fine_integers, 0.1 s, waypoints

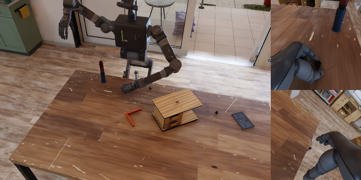R 367 -388 1246, 0 0 -100, 100 0 0, 96, tips 15 -12 123, 21 106 124, 4 106 125, -13 107 122, -28 104 102. L 360 32 775, -51 -29 -81, -50 87 0, 15, tips 15 -25 124, 15 -68 125, 7 -44 74, -10 -40 66, -22 -39 59. Base. Camera 1674 485 2065, -70 -20 -69, -26 97 -1
36743,-38784,124589,-22210,-22203,-59,9600,1494,-1199,12308,2112,10566,12424,394,10619,12530,-1255,10669,12162,-2816,10436,10223,36031,3202,77534,6523,-24403,2123,1545,1539,-2544,12450,1511,-6774,12511,668,-4404,7357,-969,-4049,6623,-2170,-3906,5921,0,0,0

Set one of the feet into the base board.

36801,-38780,124566,-22190,-22187,15,9600,1493,-1193,12310,2112,10562,12425,393,10616,12531,-1256,10666,12164,-2816,10434,10224,36095,3235,77617,6515,-24464,2051,977,1539,-3144,12450,1511,-6374,12511,661,-4402,7301,-972,-3924,6490,-2147,-3973,5896,74,1,3
